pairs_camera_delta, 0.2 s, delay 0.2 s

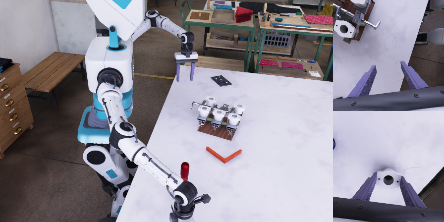R 54 477 1102, -2 83 55, 28 54 -80, 63. L 110 -193 1824, -3 84 55, -98 7 -17, 72. Base. Camera 1041, 2 -83 -55

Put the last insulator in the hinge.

R: position x=+1 y=-13 z=-8 rotation rx=+0.0 ry=+0.2 rz=+0.1 grip=-10 | base forward=+0 left=+0 turn_left=+0.0
